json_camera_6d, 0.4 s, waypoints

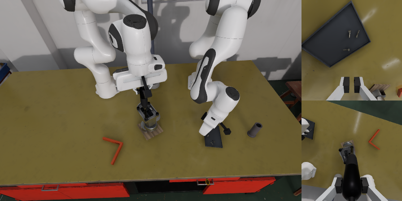R -33 -44 678, 5 67 74, -96 23 -15, 33. L 319 153 923, -16 66 73, -65 49 -58, 8. Camera 884, -4 -67 -74
{"right": {"position": [-0.033, -0.044, 0.678], "rotation": [0.276, 0.703, -0.655, -0.960, 0.234, -0.154], "gripper": 0.033}, "left": {"position": [0.319, 0.153, 0.923], "rotation": [0.742, 0.569, -0.354, -0.651, 0.487, -0.583], "gripper": 0.008}}

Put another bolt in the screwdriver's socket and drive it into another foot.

{"right": {"position": [-0.033, -0.045, 0.678], "rotation": [0.281, 0.702, -0.654, -0.959, 0.234, -0.160], "gripper": 0.000}, "left": {"position": [0.329, 0.162, 0.930], "rotation": [0.385, 0.705, -0.596, -0.919, 0.233, -0.318], "gripper": 0.009}}
